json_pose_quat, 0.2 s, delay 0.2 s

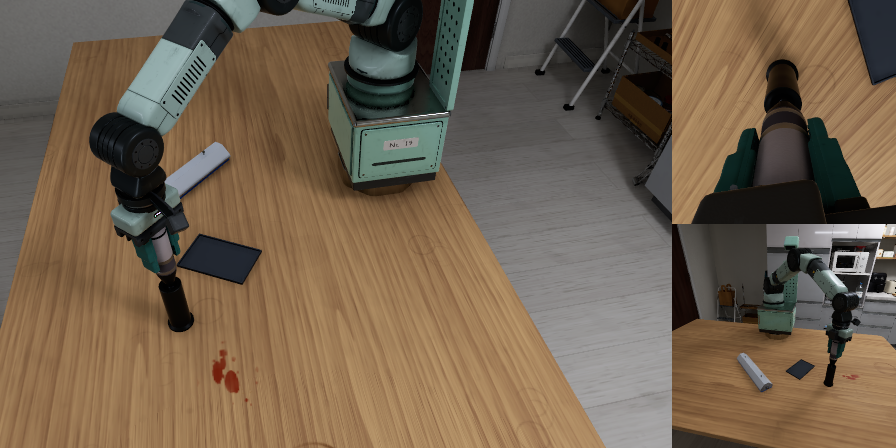R 483 363 184, 0 0 -100, -71 -71 0, 36. Camera 345 1025 859, -17 -70 -70, -98 22 2
{"arm": {"position": [0.483, 0.363, 0.184], "rotation": [0.002, 0.924, -0.384, -0.001], "gripper": 0.036}}

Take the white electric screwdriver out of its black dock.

{"arm": {"position": [0.485, 0.360, 0.265], "rotation": [0.000, 0.924, -0.384, 0.000], "gripper": 0.025}}
